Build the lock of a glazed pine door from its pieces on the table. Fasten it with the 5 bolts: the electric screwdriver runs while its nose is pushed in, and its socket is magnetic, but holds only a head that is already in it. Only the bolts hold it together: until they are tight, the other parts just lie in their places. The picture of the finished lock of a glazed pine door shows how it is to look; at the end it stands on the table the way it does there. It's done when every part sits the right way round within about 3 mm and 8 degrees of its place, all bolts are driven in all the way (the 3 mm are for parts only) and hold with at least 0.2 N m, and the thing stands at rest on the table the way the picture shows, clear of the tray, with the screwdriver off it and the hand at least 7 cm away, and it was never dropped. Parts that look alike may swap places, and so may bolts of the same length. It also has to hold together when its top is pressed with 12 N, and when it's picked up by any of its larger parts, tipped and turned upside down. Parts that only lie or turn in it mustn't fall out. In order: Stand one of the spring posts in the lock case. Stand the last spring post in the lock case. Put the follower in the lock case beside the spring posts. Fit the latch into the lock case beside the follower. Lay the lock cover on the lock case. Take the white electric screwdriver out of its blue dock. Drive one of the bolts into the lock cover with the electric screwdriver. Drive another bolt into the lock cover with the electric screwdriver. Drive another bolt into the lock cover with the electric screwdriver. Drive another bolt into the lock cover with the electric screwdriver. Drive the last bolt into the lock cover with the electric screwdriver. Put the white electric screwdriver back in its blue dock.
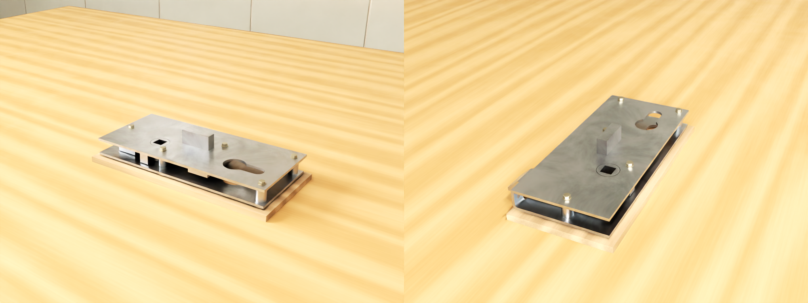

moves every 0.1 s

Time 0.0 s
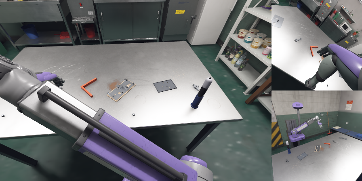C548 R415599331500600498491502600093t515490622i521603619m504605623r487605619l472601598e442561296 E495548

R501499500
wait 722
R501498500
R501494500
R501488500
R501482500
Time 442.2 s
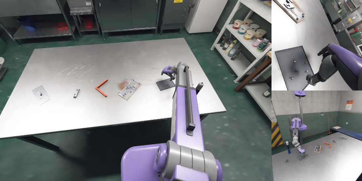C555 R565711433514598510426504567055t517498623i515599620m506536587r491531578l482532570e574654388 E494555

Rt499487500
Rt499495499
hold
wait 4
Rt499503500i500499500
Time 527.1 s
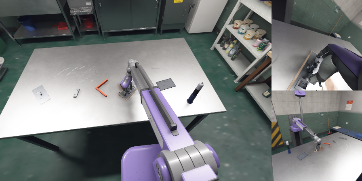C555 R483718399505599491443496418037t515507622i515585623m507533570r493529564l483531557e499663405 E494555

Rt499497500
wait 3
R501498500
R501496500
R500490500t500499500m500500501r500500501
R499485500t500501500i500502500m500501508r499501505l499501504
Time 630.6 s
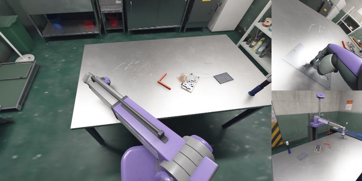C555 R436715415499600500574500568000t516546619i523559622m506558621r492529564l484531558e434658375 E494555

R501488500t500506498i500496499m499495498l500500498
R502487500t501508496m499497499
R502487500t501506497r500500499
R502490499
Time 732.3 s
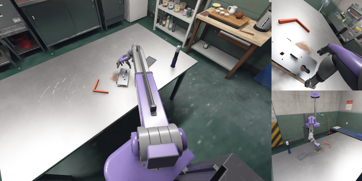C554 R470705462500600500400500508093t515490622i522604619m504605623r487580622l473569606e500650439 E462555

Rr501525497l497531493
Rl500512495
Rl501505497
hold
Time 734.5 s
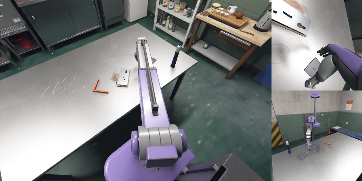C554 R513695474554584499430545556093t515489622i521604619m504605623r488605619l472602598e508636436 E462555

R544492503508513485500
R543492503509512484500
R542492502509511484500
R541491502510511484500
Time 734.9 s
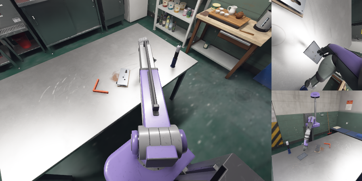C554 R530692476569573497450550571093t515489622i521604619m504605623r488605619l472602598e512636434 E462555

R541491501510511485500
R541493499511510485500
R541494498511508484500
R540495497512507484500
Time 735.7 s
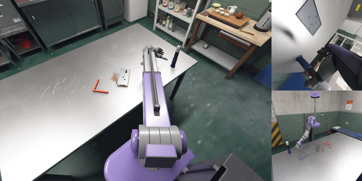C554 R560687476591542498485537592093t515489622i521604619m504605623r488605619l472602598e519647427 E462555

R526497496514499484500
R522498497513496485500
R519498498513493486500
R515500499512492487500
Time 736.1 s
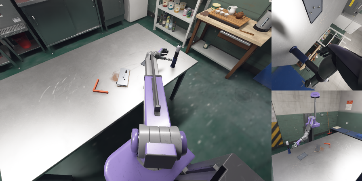C554 R569685475597524507488523597093t515489622i521604619m504605623r488605619l472602598e524656421 E462555

R510501499510492489500
R505502500506493492500
R502502499504495495500
R501501500502497497500
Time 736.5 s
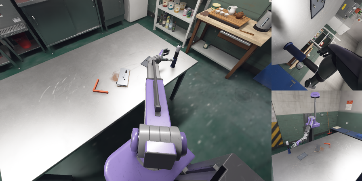C554 R572685476598511517481515597093t515489622i521604619m504605623r488605619l472602598e527663416 E462555

hold
hold
hold
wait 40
R502500499
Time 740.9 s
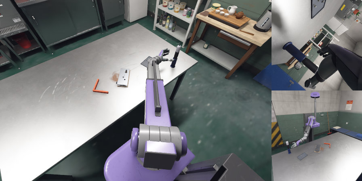C554 R573685476598510518480514597093t515489622i521604619m504605623r488605619l472602598e527664416 E462555

R506500500
R511501502
R516501504
R521501507
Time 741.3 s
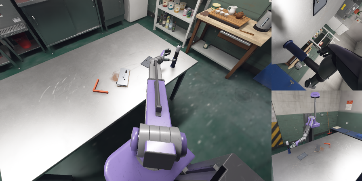C554 R577686477598510518481514597093t515489622i521604619m504605623r488605619l472602598e530665417 E462555

R526501509
R531502510
R531502511
R530502510
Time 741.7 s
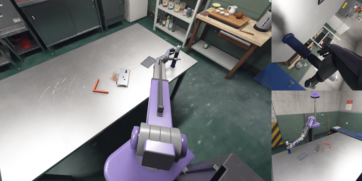C554 R588687481598510518481514597093t515489622i521604619m504605623r488605619l472602598e539666421 E462555

R527501509
R525501507
R521501507
R517501505
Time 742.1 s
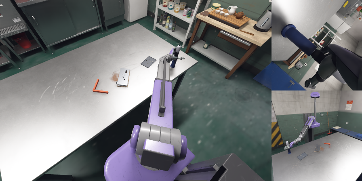C554 R597688485598510518481514597093t515489622i521604619m504605623r488605619l472602598e548667424 E462555

R513500504
R509499502
R508499501
R507500500
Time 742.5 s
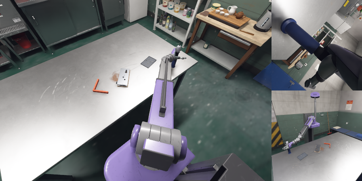C554 R601688486598510518480514597093t515489622i521604619m504605623r488605619l472602598e551667426 E462555

R505500499
hold
hold
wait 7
Rt502505501i500491502m500497500
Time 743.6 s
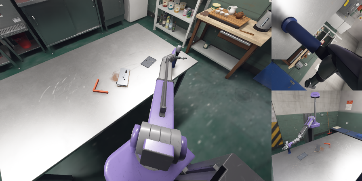C554 R602688486598510518481514597093t515489622i521604619m504605623r488605619l472602598e552667426 E462555

Rt508524503i500463501m500475500r500489503l500497502
Rt514547498i499439481m501444485r500457499l501479507
Rt515561486i498441460m501433461r503428472l505445498
Rt511547483i498465456m501450454r504437455l508434475
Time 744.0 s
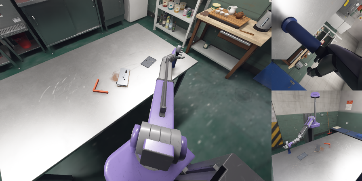C554 R602688486598510518481514597001t528532621i521544605m505552610r488562619l472578606e552667426 E462555

Rt505527486m501478470r504464451l509451460
Rt503516489i499496486l505478466
Rt498512493i499496490m500498492l502495486
Rt497511493i499496489r500500494l502498490
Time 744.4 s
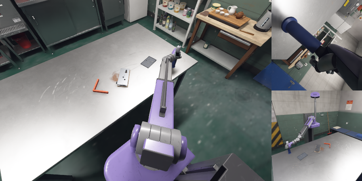C554 R602688486598510518481514597000t536556608i519535583m506530579r492527574l480530574e552667426 E462555

Rt497508495i500496489m500499495r500500493l502498491
Rt499504497i500497488m500500497l503498490
Rt500504497r500500493l503499489
Rt500504497i500497489r500499493l503499488
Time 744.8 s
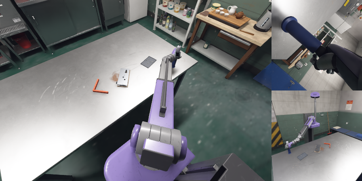C555 R602689486598510518481514597000t535562604i519534577m505529575r492527573l481530572e552667426 E462555

R499499499t499505497i500497489m500499497r500499492l503498487
Rt499505497i501497488l503498487
Rt499506496r500499491l503499486
Ri500497487l503499485
Ri500497487r499499491l503499483
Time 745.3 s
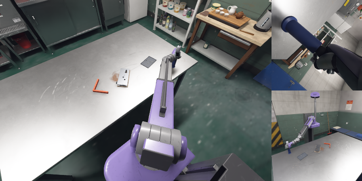C555 R602689486598510518481514597000t535564602i519533576m505528574r492526572l481530572e553667426 E462555

Rt498505497m500500498r499499490l503499482
Ri500497487l503499482
Ri500497486r500500490l503500481
Rt498505497
Ri500496485r500500489l503499481
Rm500501498
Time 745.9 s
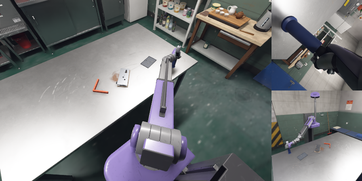C555 R602689486598510518481514597000t535565602i519532575m505528574r491526571l480529571e553667426 E462555

Rt498505497
Ri500497484r500501488l503499480
hold
hold
Rr500501487l503499479
Rt498506497i501496483
hold
Rr500502486l503499478
hold
Rt497506497i500497482
Rr500502486l502499477
Rt497506496r500502485
hold
Rm500500499
Rt498506496i501497481r499503485
Rr499503484l503499476
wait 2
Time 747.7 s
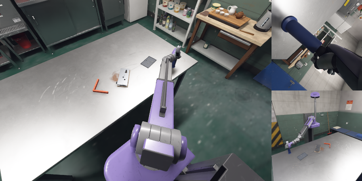C555 R602689486598510518481514597000t534565602i519532575m506529574r492526570l480528570e553667426 E462555

Rr500503484
Rm501500500
Ri501497480
hold
hold
Rm500500499
hold
Rm499500499l503499477
Rt498506496
Ri501498479
hold
hold
Rr500503483
hold
hold
hold
Rt498506497i501498478
hold
Rl502499477
hold
hold
hold
hold
Rt498506496
hold
Rr499503483
Rt498506496
Rm501500500
Ri501499478
hold
hold
Rr500503483
Rt499506496
Rm499500499
hold
hold
hold
hold
Rm500501499
Rt499505497
hold
hold
Ri500499478
hold
hold
Rm501500499
hold
Rm500499499
hold
hold
hold
Rt498504498
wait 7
Rt499504497
hold
Rm501500500
Rt499504498
hold
hold
hold
Rm499500500
Rr499503482
hold
hold
Ri501499478
Rm500501499
hold
hold
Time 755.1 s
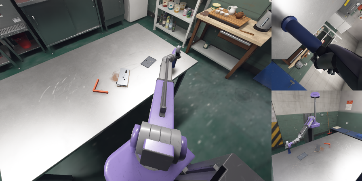C555 R602689486598510518481513597000t536565602i519531574m506529574r492526569l480528570e553668426 E462555

Rr500503483
hold
Rm500500499
hold
hold
Ri500499478m501499499
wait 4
R498497499
R498494499m499500500
R498488499
R498481500
R499472499
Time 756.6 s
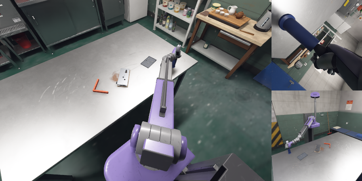C555 R602685486598509518481514597000t536565602i519531574m505529574r492526569l480528570e552665426 E462555

R499465498500500501500
R499456498
R499451499
R494450500501501502500
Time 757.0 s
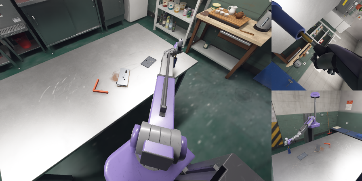C555 R602671486598510518480514597000t536565602i519531574m505529574r492526569l480528570e552652425 E462555

R487453500502501505500
R477457499503502509500m501500499
R469461498503502512500
R458467497504502516500
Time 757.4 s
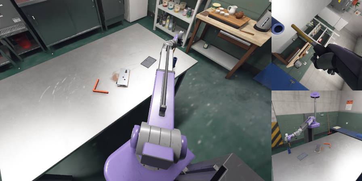C555 R595656486597519517481509598000t536565602i519531574m506529574r492526569l480528570e546636425 E462555

R451472496504502518500
R445477495503502520500
R443478493502501520500
R443480493501500520500
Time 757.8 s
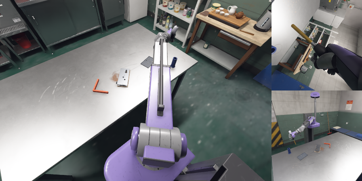C555 R575648484590540516482501598000t536565602i519531573m506529574r492526569l480528570e533622423 E462555

R446482493501499519500
R447484493500498519500
R445485492499497518500m499500499
R443485490498496518500
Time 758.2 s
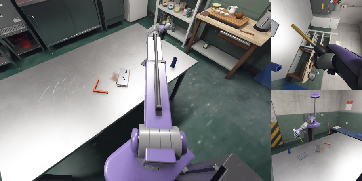C555 R553642482577560519479496598000t536565602i519531573m506529574r492526569l480528570e521611419 E462555

R445485489498495517500
R446486488497494517500
R446488488497494517500
R447489487496494516500
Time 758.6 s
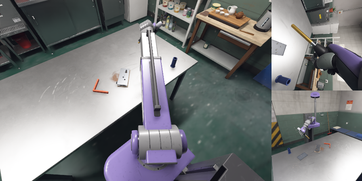C555 R532638478562575522473494596000t536565602i519531573m505529574r492526569l480528570e512602415 E462555

R446489485496493516500
R447489483496492515500r499503483
R447489481496492515500i501500479m501500500
R448489481495491515500
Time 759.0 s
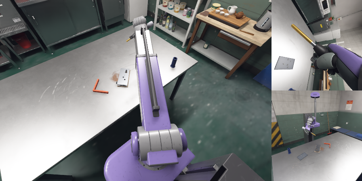C555 R511635472544586523465493593000t536565602i519531573m505529574r492526569l480528570e504595410 E462555

R448489480495491515500
R449490478495490514500
R449491476495490514500
R449491474495489513500
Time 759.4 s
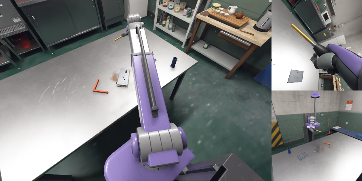C555 R490632464526594523454491589000t536565602i519531573m506529574r492526569l480528570e497591404 E462555

R449490474494489513500t498505497
R450490474494489513500
R450491475494489513500
R452492473494488513500i500500480m499500500
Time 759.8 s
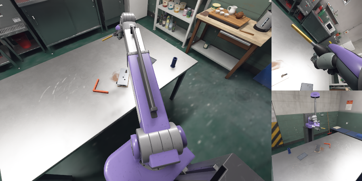C554 R470629454508598519444489582000t536565602i519531573m506529574r491526569l480528570e491587399 E462555

R453492470493488512500
R455491468493488512500t499505497
R455491467493487512500m500500499r500503483
R456489466493487512500
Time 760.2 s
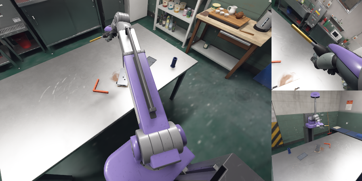C554 R452626442491599511433486573000t536565601i519531573m505529574r492526569l480528570e485586395 E462555

R459489466493487512500
R460489464493486512500
R462491463493486512500
R462491460493486512500
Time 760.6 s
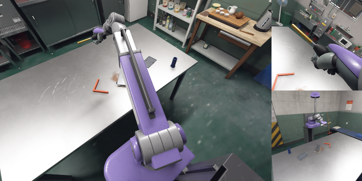C554 R436622428475597500423480561000t536565601i519531573m505529574r492526569l480528570e480585391 E462555

R462492456492485512500
R466493454492485512500r500503484
R469494453491485512500t498506497
R470495453491485513500
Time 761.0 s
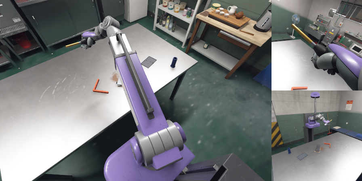C554 R422619411462591485416473548000t536565601i519531573m505529574r492526569l480528570e475587385 E462555

R468497453491484513500m501500500
R470497454491484512500i501500480
R473497453491485512500
R477496453491485512500
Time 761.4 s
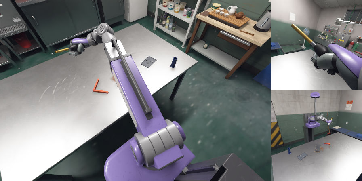C554 R410617393453582467413464533000t536566602i519531573m506529574r492526569l480528570e469593380 E462555

R480497454490485513500r499503484
R484497455490485513500
R486496455490486513500
R489496456490486513500t499505497
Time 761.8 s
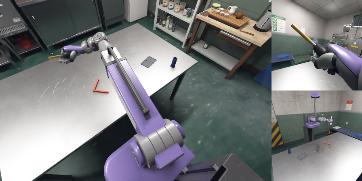C554 R403615375448569449415452522000t536566602i519531573m506529574r492526569l480527570e464600375 E462555

R490496458489486513500m499500499
R492497459489487513500i501500481
R493497460489487512500
R496498464490489511500
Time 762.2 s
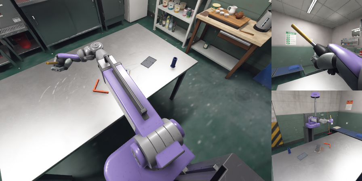C554 R400613359448552432421440515000t536565602i519531573m505529574r491526569l480527570e460608369 E462555

R498498469490490510500
R500498477493492508500r500503484
R500499484495494505500
R501499492
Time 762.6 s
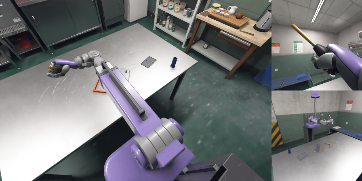C554 R399612349451539422427433513000t536565602i519531573m505529574r492526569l480527570e456614365 E462555

R501499497499499501500m501500500
R502499499500500500500
hold
R502499500501500499500
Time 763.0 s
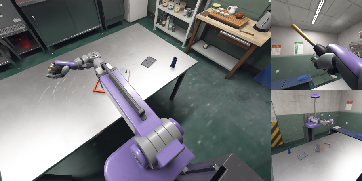C554 R399612348451537421427433513000t536565602i519531573m506529574r492526569l480527570e456615365 E462555

Rt498505497
hold
hold
hold
Rm499500500
hold
hold
hold
Ri500500482
hold
hold
Rm501500499
hold
hold
hold
Ri501499482
hold
hold
hold
Rt499504498
Rr499503485
Rm499500500
hold
hold
hold
hold
Rt498505497i501500483
Rr500503485
Rm501500500
hold
hold
hold
hold
Rl503499477
hold
hold
Rm500501499
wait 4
Rm499500500
Rm499499500
hold
Rl502499477
hold
